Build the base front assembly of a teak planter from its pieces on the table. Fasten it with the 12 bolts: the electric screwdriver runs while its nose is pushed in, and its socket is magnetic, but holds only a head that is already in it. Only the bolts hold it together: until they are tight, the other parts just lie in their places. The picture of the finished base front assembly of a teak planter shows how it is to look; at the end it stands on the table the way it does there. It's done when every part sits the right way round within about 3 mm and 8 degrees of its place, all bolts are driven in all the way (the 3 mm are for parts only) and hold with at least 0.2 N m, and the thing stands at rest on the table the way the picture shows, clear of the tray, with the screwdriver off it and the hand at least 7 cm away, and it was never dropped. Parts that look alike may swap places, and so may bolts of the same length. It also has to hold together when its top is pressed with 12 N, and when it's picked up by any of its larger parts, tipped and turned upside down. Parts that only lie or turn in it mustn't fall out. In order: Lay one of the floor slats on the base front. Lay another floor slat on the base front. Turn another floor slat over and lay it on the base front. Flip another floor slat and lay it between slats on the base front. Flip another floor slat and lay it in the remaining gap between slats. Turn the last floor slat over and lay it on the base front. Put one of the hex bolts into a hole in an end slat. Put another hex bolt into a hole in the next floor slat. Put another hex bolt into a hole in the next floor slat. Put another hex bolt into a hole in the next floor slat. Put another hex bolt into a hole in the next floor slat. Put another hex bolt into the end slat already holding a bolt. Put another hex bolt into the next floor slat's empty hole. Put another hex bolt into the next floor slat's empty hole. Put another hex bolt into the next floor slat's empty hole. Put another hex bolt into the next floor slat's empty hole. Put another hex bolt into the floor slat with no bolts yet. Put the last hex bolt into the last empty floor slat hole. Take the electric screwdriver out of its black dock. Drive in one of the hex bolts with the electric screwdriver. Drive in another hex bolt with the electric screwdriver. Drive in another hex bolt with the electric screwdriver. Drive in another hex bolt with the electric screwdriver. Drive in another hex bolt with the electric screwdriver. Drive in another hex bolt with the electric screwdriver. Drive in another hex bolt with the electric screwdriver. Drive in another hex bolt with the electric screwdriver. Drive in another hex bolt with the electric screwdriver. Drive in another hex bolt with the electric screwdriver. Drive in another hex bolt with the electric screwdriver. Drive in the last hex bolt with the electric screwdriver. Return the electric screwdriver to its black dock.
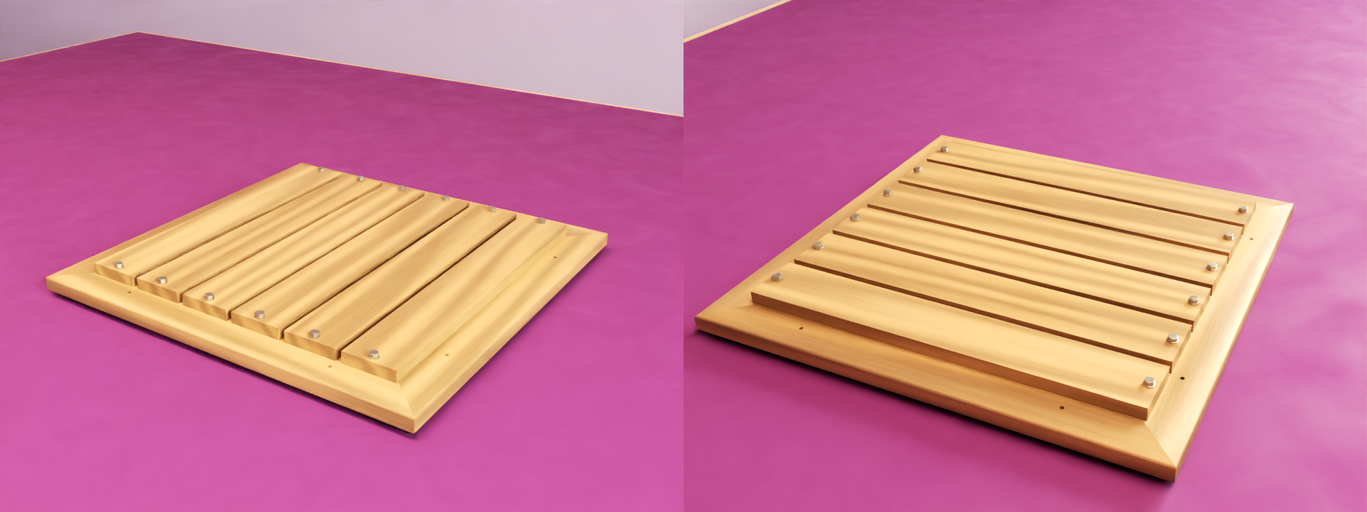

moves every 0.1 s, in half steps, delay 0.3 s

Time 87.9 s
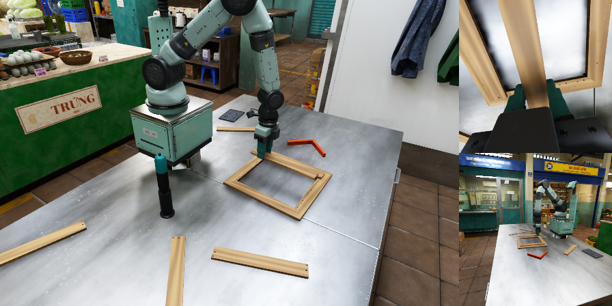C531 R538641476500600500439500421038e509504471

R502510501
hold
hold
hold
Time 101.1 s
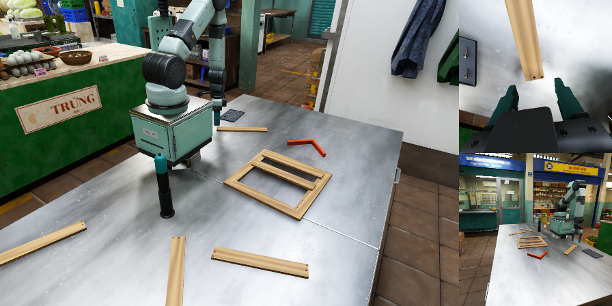C531 R488649569500600500501500400062e483510558

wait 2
R500500500500500500496
R502506501
R500516503500500500495
R500526503
R502530504500502500496
R500532503
R497530500
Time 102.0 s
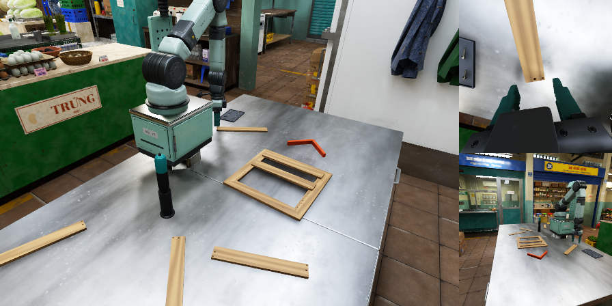C531 R489652569500600500500500400057e484511559

R499524502
R502514501
R500506500
R500502500
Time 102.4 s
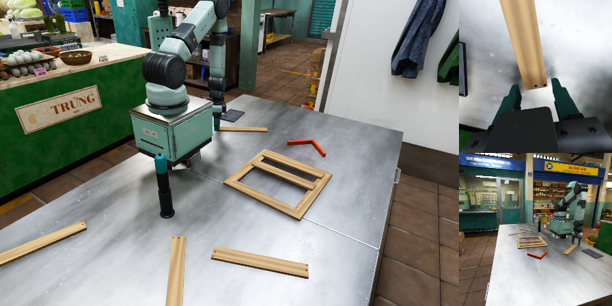C531 R488658569500600500500500400053e485518563

hold
R501500498500500500495
hold
R500500500
R500500500500500500495
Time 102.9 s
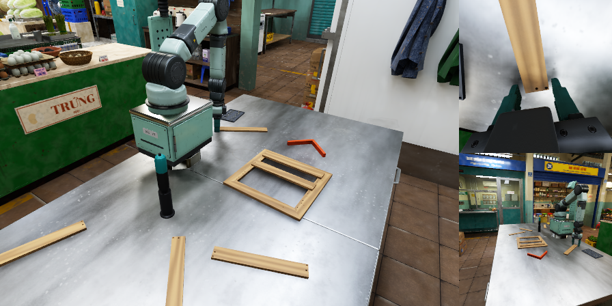C531 R489660569500600500500500400053e485520565

hold
R500500500500500500495
hold
R500500500500500500495
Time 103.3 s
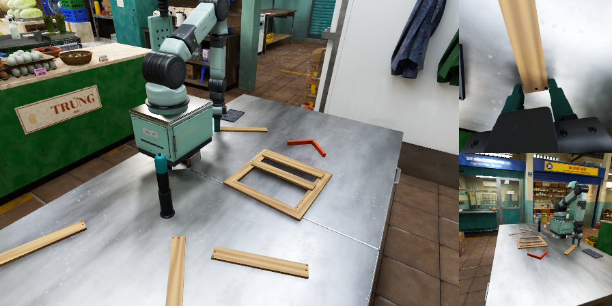C531 R489660569500600500500500400043e485520564

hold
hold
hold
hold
